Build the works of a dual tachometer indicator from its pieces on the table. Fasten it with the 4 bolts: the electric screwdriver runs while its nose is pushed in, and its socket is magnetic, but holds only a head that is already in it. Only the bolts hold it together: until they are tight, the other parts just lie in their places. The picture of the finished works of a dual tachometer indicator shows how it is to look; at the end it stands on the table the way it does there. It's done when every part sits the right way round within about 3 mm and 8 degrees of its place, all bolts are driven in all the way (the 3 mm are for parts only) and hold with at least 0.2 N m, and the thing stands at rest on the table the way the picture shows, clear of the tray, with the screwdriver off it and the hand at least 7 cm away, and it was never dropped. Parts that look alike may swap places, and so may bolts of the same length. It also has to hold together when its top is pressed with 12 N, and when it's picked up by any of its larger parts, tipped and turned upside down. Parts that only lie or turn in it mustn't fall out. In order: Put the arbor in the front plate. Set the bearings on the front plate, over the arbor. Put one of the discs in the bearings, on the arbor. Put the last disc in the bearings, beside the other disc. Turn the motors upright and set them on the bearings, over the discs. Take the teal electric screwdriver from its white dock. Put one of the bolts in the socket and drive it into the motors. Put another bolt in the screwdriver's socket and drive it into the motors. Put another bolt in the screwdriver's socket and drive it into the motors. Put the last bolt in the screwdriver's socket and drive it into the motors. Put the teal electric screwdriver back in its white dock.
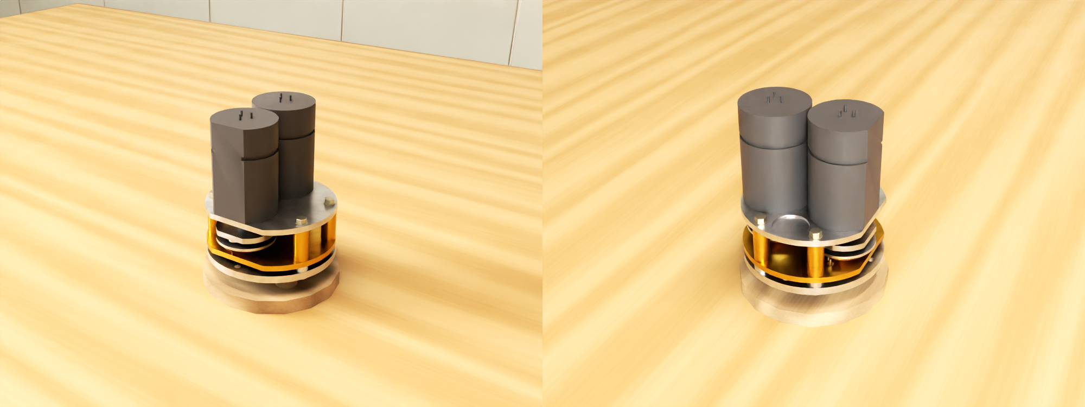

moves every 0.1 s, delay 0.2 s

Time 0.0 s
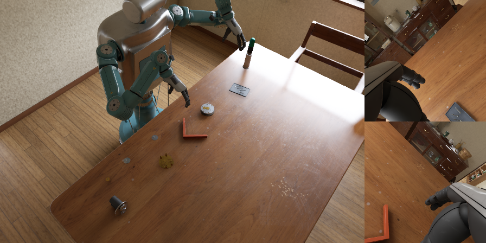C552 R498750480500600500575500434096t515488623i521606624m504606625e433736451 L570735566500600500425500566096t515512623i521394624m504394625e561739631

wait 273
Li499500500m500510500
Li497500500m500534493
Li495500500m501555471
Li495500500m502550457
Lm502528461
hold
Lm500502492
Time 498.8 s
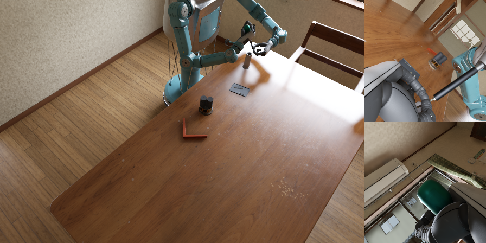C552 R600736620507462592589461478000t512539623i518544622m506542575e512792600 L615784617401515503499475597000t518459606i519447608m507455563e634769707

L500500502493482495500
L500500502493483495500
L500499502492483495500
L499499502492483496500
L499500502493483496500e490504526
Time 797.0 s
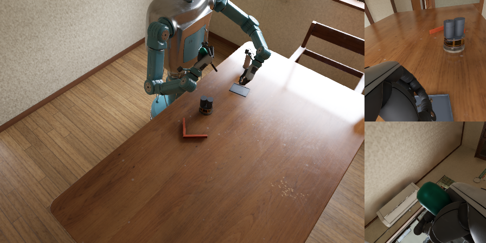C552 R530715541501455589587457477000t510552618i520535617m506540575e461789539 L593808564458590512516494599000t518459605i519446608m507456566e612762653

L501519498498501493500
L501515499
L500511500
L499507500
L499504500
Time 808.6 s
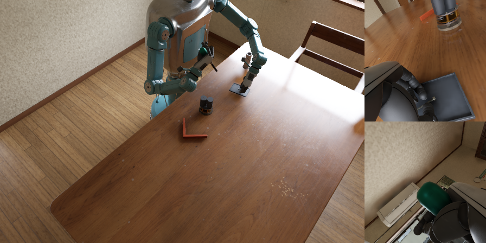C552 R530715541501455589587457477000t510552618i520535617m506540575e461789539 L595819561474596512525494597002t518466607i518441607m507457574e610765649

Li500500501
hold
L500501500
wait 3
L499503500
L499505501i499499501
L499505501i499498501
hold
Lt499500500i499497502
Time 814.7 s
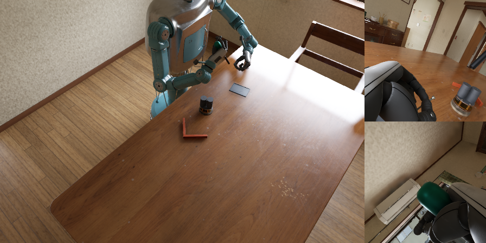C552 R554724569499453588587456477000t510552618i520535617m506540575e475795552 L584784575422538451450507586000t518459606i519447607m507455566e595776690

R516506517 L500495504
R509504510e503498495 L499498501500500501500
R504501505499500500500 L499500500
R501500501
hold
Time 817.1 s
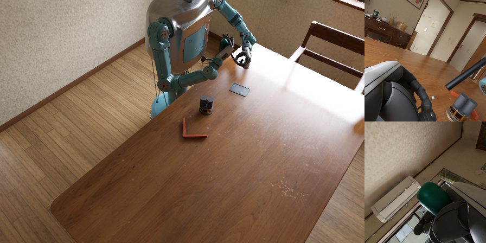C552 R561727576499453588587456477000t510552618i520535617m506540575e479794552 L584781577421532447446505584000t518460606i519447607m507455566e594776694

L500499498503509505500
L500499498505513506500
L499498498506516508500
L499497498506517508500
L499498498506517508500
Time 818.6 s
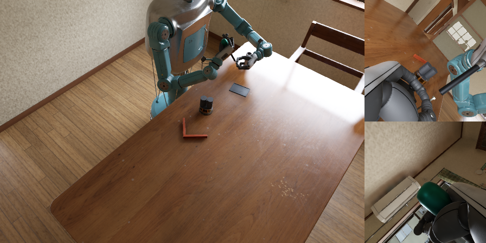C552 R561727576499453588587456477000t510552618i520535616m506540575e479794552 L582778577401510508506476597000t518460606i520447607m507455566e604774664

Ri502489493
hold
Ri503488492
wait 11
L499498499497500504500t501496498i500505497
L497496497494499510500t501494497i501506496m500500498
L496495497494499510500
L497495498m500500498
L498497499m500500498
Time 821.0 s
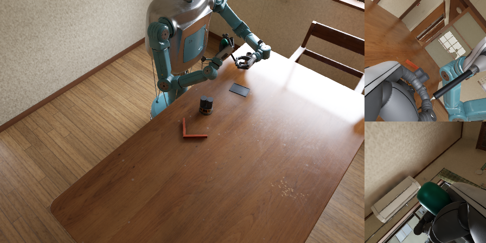C552 R561727576499453588587456477000t510552618i520535617m506540575e479794552 L580775576400500507507484598000t519460606i520447607m507455563e601777663

L498501499
L497500499
L499499499502501498500
L500499500504501494500
L502498501505500490500
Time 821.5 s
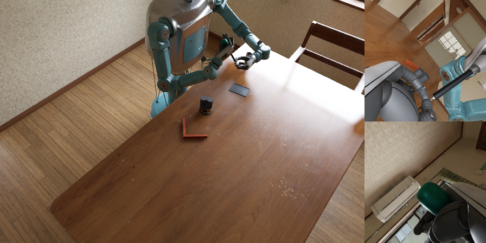C552 R561727576499453589587456477000t510552618i520535617m506540575e479794552 L579776576400500507507483598000t518460606i520448607m507455563e601777663

L502498502506500489500t500495497i500504498e514486505
L502498502506500489500
L502498501506500490500
L499501499498500504500i500504498
hold
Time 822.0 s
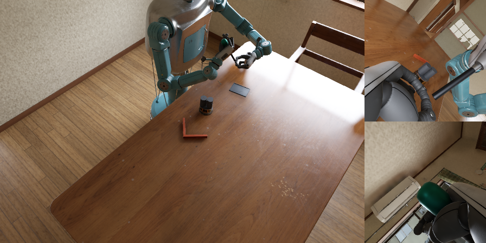C552 R561727576500453588587456477000t510552618i520535617m506540575e479794552 L580776576402516508504473596000t518458605i520449606m507455563e607771664

L499502500
hold
hold
hold
Lt500496498i500503499m500500501
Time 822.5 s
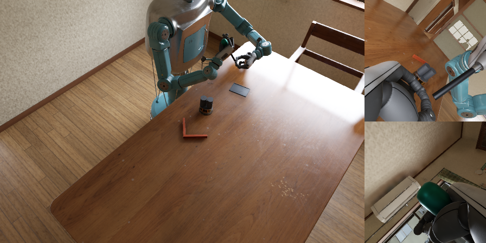C552 R561727576499453588587456477000t510552618i520535617m506540575e479794552 L580776576401511508505476597000t518458606i520449607m507455563e605773664

Lt500501499i499498500m500501505
Lt500506501i499493501m499501506
Lt500508502i499491501m499501509
Lt500507501
Rt510519490 Lm500500505
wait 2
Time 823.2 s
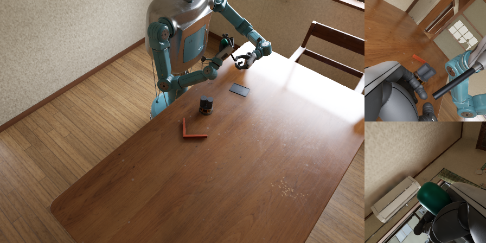C552 R561727576499453588587456477000t510552618i520535617m506540575e479794552 L580776576401511508505476597003t518466606i518440608m506457573e605773664

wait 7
L501500498
L504500495
L506501492
L507501490
L507501489
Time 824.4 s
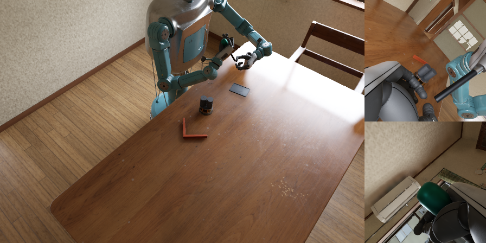C552 R561727576499453588587456477000t510552618i520535617m506540575e479794552 L581776574401511508505476597003t518466606i518439608m506457574e605773661

L507502490
L505502493
L503501496
hold
hold
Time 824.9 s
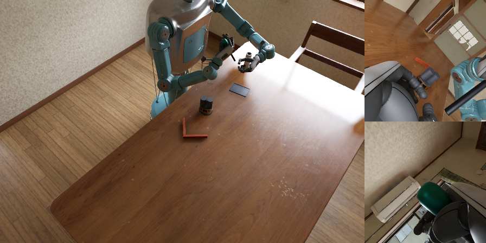C552 R561727576499453588587456477000t510552618i520535617m506540575e479794552 L584777570401511508505476597003t518466606i518439608m506457574e606772656

hold
hold
hold
hold
hold
hold
hold
hold
hold
hold
hold
hold
Ri503488491
hold
Rt509519490
Ri502489493
Ri502490494
hold
Ri503488492
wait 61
Ri503487491
hold
hold
hold
hold
hold
hold
hold
hold
hold
hold
hold
hold
hold
hold
hold
hold
hold
hold
hold
hold
hold
hold
hold
hold
hold
hold
hold
hold
hold
Ri503488492
hold
hold
hold
hold
hold
hold
hold
hold
hold
hold
hold
hold
hold
hold
hold
hold
hold
hold
hold
hold
hold
hold
hold
hold
hold
hold
hold
hold
Ri503487491
hold
hold
hold
hold
hold
hold
hold
hold
hold
hold
hold
hold
hold
hold
hold
hold
hold
hold
hold
hold
hold
hold
hold
hold
hold
hold
hold
hold
hold
hold
hold
hold
hold
hold
hold
hold
hold
hold
hold
hold
R498498497 L498502500500501497500
R495495492 L496505500499501494500t500499500i500501500
R490491485 L492510501497502489500t500498499i500502499
R486487479 L487515502496503484500t500496498i500504498m500500498
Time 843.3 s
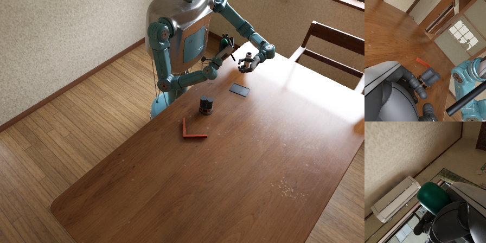C552 R561727575500453588587456477000t510552618i520535617m506540575e478794551 L584777570401514509505476597003t518466606i518439608m506457574e606772656

R482485472 L482520503495505479500t501494497i501505497m500500497
R478484466 L479524503494506476500m500500497
R476485463 L478526503494506475500t500502502i500498502m500500502
R476486462 L478526503494506474500m500500502
R477487462 L478527504493506474500i499497502m500500502
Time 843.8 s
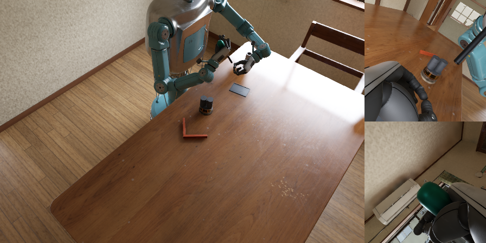C552 R552720562500454589587456477000t510552618i520535617m506540575e472791542 L576788571412546513506482598000t519461604i519444605m506457571e606772659

R476488461t510519490e492494489 L477527504493506474500m500499501
R476488461e496496492 L476526504493505474500
R475488461e500496493 L476526504492505474500
R475488461e502495491 L479524504493505476500m500500501
R475488461500500500500e505495491 L482521503494505479500
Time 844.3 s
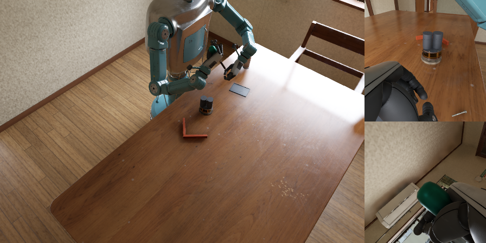C552 R539714541500454589587456477000t510552618i520535617m506540575e468788536 L565803573445582513509491599001t518465607i518441608m506456574e604774662

R478488465 L486516501495504485500
R482489470e508494490 L490511501497502490500
R487491478 L495506500498501495500
R491494486 L499502500
R495497493
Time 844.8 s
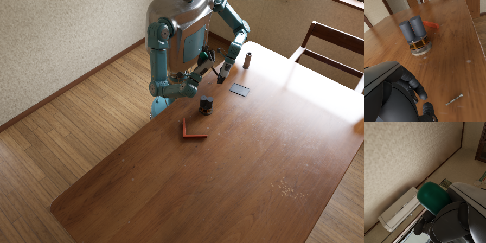C552 R528708523500453588587457477000t510552618i520535617m506540575e471785531 L559813574471595508514496599001t518465607i518441608m506457574e601777661

hold
hold
hold
hold
hold
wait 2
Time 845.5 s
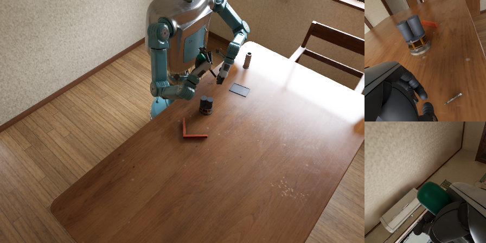C552 R526707521500453588587457477000t510552618i520535617m506540575e470785530 L559813574472596508514496599001t518465607i518441608m506457574e601777661

hold
hold
hold
hold
hold
hold
hold
hold
hold
hold
hold
hold
hold
hold
hold
hold
hold
hold
hold
hold
Ri503488492
hold
hold
hold
hold
hold
hold
hold
hold
hold
hold
hold
hold
hold
hold
hold
hold
hold
hold
hold
Ri503487491
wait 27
L499500501
L495502501
L490505502501500499500
L485507503
L483509504
L482509504501499500500
L483509504
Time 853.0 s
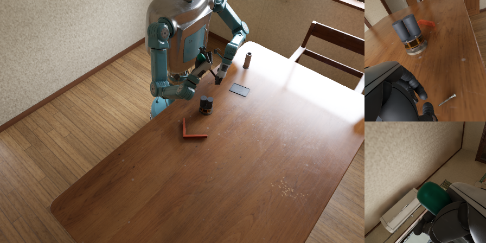C552 R526707521500453588587457477000t510552618i520535617m506540575e470785530 L555815574473596508514495599001t518465607i518441608m506457574e600778661

L487509502
L493508501
L497506500
L500504500
hold
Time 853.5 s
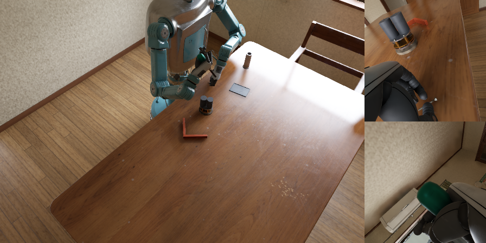C552 R526707521500453588587457477000t510552618i520535617m506540575e470785530 L548820576473596509513494599001t518465607i518441608m506457574e595782661

hold
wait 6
L499502500
L499504500
L499506501
hold
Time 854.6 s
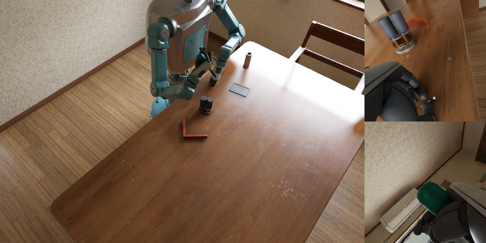C552 R526707521500453588587457477000t510552618i520535617m506540575e470785530 L548820576473596509513495599001t518465607i518441607m506457574e595782661

L499504501
L500503501t499501501i499499502
Lt500499500i500500501
Lt500496498i500503499m500500498
Lt500492496i501506497m500500497
Li501507497m500500497
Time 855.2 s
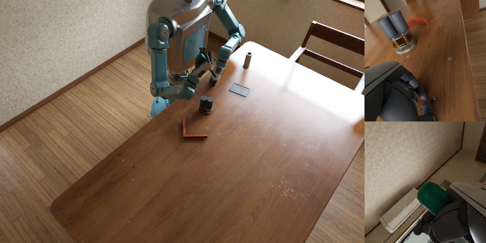C552 R526707521500453588587457477000t510552618i520535617m506540575e470785530 L548821575472596508513495599000t518464606i519442607m506457574e595782661

Lt501494498m500500497
Lm500500497
Li501504499m500500497
L499502502t500495498i501505498m500500497
L499503502m500500497
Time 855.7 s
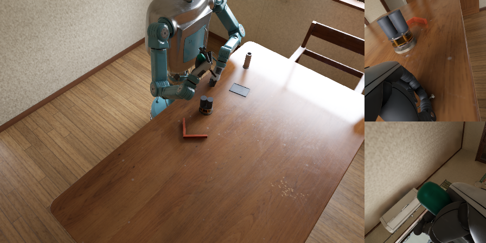C552 R526707521500453588587457477000t510552618i520535617m506540575e470785530 L548821575472596508513495599000t518459604i519446605m507456569e595782661

Rt509519490 Li501506498m500500497
Lm500500497
Lm500500497
Lm500499498
hold
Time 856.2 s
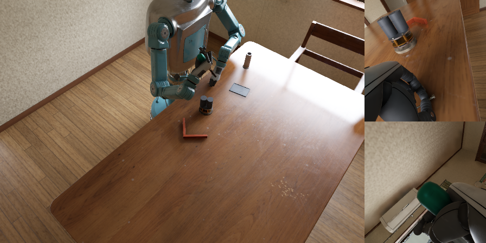C552 R526707521500453588587457477000t510552618i520535617m506540575e470785530 L548821576473596508513495599000t518459604i520446606m507456564e595782661

Lm500499499
L499503501
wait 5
Le486511504
Lt500495498i500505498
L499501502t500497498i500503498
L499498502t500498499i500503499
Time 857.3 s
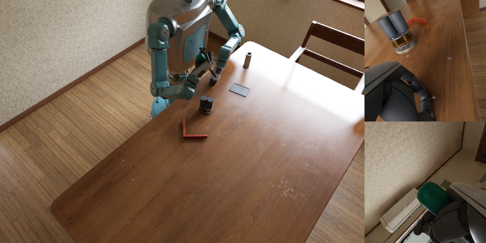C552 R526707521500453588587457477000t510552618i520535617m506540575e470785530 L548821575472596508513495599000t518459605i520446606m507455563e592785662

L500495501i500502499
L500491500t500499500
L500489500i500501499
L500489500t500498500i500502499m500500501
L500492500
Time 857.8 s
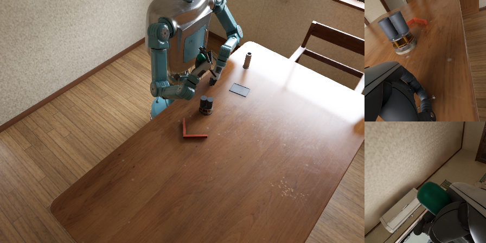C552 R526707521500453588587457477000t510552618i520535617m506540575e470785530 L548818576473596509513495599000t518460605i519446606m507455563e592784662

L500495500m500500502
hold
hold
Lm500500501
hold
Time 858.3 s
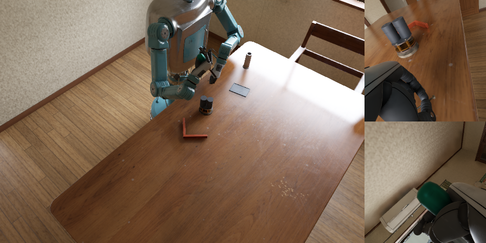C552 R526707521500453588587457477000t510552618i520535617m506540575e470785530 L548815576473596509513494599000t518459605i519446607m507455565e593784661

hold
L500499500
L504497499500499502500m500500501
L508495499500497504500
L516490499500493508500
L523484499499490513500
R501500503 L530479498498488517500
R504501506 L536477497497485520500
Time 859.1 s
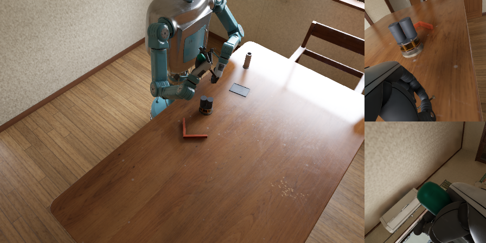C552 R526707521500453588587457477000t510552618i520535617m506540575e470785530 L552812575464593507507495600000t518459605i519446607m507455566e595782664

R509504512 L538476497496484522500t500499500
R515507518 L538474498495484522500
R522509525 L537473498494484521500
R527511530 L536475498493483521500
R530513534 L536476498492483521500
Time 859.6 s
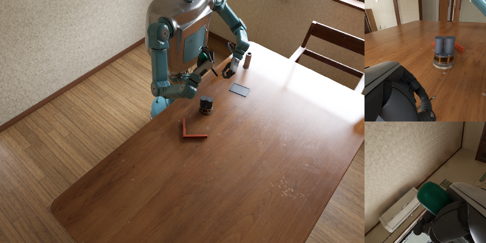C552 R531710526500453588587457477000t510552618i520535617m506540575e473787535 L569798573434574487481500598000t518459606i519446607m507455566e598778676

R530513534 L535475499491484520500
R530513534 L532477499491485518500
R530514534e508505515 L527480499491487515500
R531515535e504503509 L521485499493490511500
R531515535e503501505 L514490500495493508500
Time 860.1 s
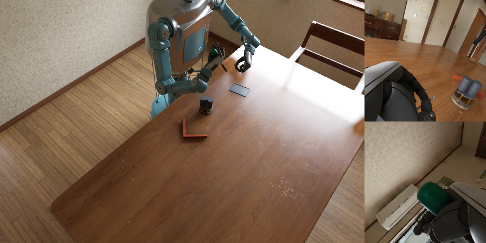C552 R546717543500453588587456477000t510552618i520535617m506540575e480792545 L587785571421544457454503589000t518459606i519446607m507455566e595779683

R530515535e506501506 L508495500497496504500
R529514535e508501505
R527513532
R524511527 L499501500500500500500
R518507520
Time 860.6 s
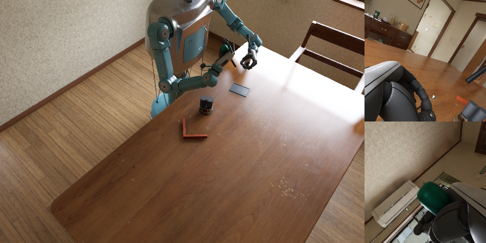C552 R562724562499453588587456477000t510552618i520535617m506540575e484793549 L592780571422533447446504584000t518459606i519446607m507455566e594780684

R512504514
R506502507
R502501503
hold
hold
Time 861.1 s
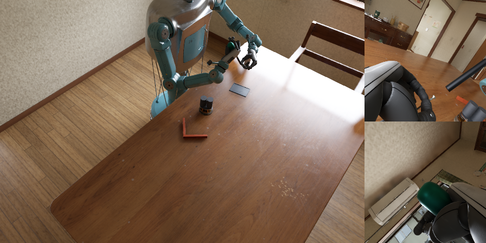C552 R569727570500453588587457477000t510552618i520535617m506540575e487793553 L592781571422533447446504584000t518459606i519446607m507455566e594780684

R500499500499500500500
hold
hold
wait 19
L500499500500501501500
L499499499501504502500
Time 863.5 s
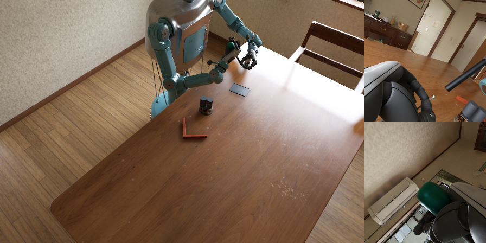C552 R569728570500454589587457477000t510552618i520535617m506540575e487793553 L592781571422533447446504584000t518459606i519446607m507455566e594780684

L499499498503508504500
L499499498505512506500
L499498498505515508500
L498498498505517508500
L498499498506517508500
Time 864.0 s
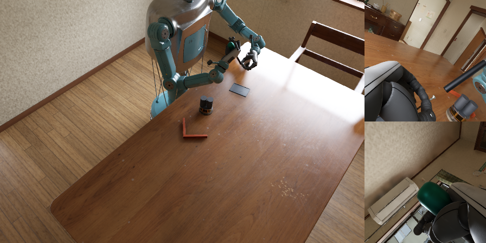C552 R569727570500453589587457477000t510552618i520535617m506540575e487793553 L591780571412528463460495591000t518459606i519446607m507455566e598779677

L498499497506517508500
L498499497506517508500
L498498497506517508500
Rt510519490 L498498497506516508500t500498499
L498499497505513506500
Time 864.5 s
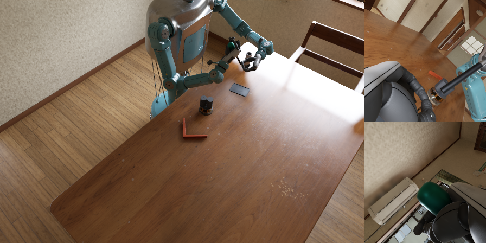C552 R569727570500453589587457477000t510552618i520535617m506540575e487793553 L590779571401516494491481598000t518459606i519447606m507455566e603775662

L498500498503509504500
hold
L500499500
hold
hold
